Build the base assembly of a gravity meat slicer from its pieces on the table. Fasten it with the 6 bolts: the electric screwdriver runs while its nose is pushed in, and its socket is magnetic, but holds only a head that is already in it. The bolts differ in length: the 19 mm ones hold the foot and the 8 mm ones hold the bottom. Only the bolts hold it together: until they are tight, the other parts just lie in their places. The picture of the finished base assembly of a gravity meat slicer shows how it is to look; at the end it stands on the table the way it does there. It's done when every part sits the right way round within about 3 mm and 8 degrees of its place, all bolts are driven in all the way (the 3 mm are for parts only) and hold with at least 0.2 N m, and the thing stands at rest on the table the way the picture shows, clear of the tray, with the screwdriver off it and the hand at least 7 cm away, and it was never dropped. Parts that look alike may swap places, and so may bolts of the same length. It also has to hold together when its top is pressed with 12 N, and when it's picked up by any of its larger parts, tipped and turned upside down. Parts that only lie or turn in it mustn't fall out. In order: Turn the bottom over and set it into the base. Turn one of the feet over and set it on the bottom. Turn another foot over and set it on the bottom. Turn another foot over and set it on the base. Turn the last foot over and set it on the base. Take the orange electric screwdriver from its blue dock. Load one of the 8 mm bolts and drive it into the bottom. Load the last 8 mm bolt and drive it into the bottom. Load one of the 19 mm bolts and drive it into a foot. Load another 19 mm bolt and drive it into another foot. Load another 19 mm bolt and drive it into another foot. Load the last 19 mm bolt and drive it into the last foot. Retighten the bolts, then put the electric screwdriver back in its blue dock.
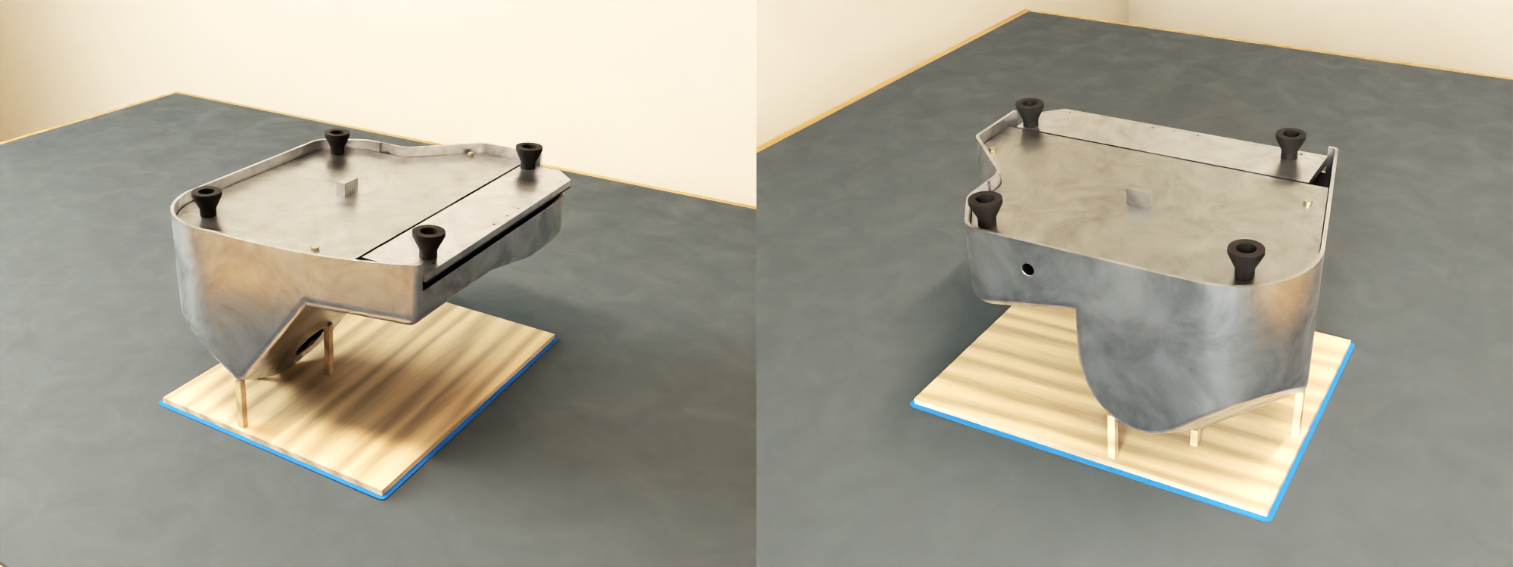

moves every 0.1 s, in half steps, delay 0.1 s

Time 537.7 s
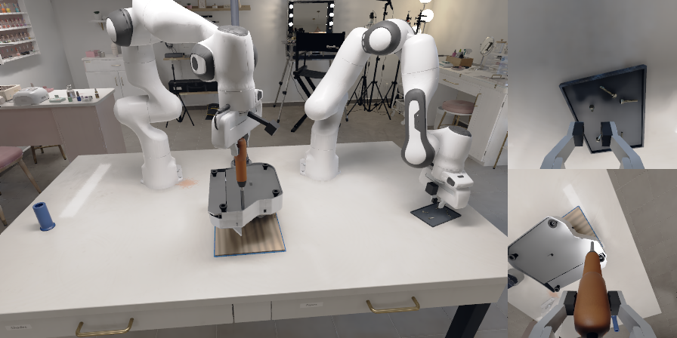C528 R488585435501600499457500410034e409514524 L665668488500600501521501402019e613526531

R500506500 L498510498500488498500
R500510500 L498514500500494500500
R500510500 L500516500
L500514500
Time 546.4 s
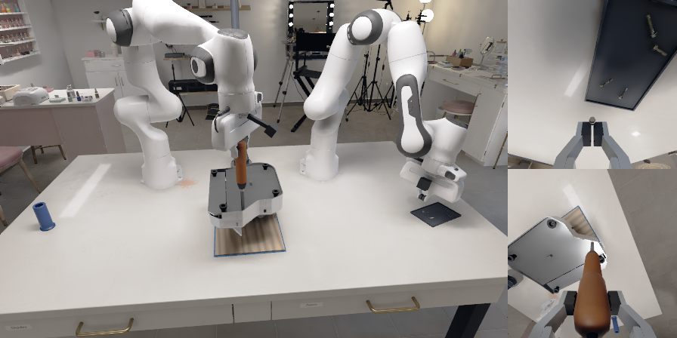C528 R488586435501600499457500410034e409514524 L645657482483599499562510422002e602518536

L407462477511452525500
L407462479513454525500
L407462477515454524500
L407464477517452526500
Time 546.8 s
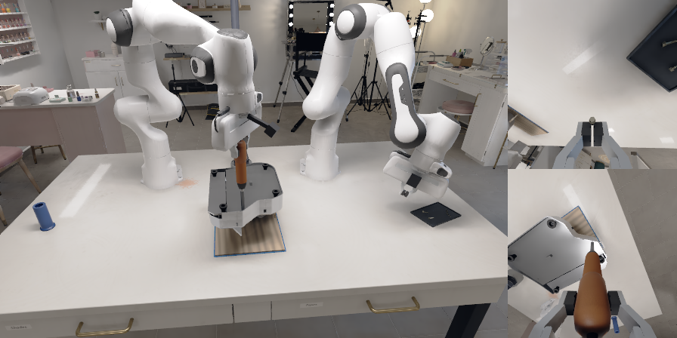C528 R488586435502600499457500410034e409514524 L622648477465594498584530455002e590513540

L406464475519454526500
L409464477521456526500
L409464477523456525500
L408464475523458527500
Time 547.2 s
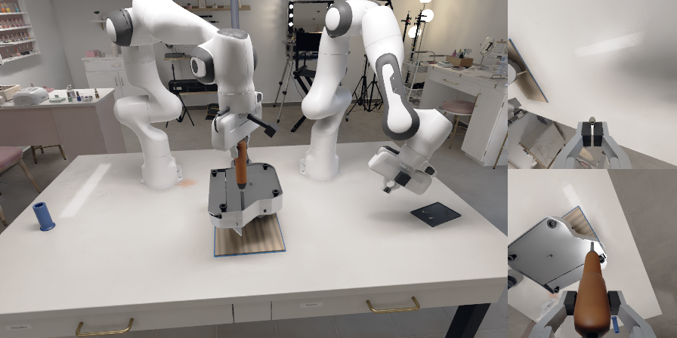C528 R488586435502600499457500410034e409514524 L603640472449586497586550491002e583511544

L408464475525458527500
L408462475527460527500
L407462477529462527500
L409462479531462526500
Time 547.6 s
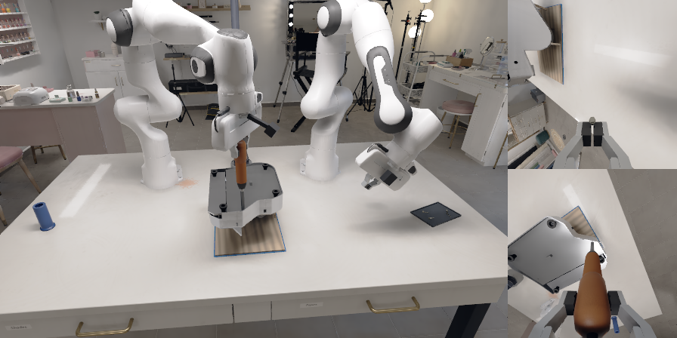C528 R488586435502600499457500410034e409514524 L583632466435576495572563528002e578510546

L411460477533464526500
L413460476535466526500
L408460475535468526500
L408462475537468526500
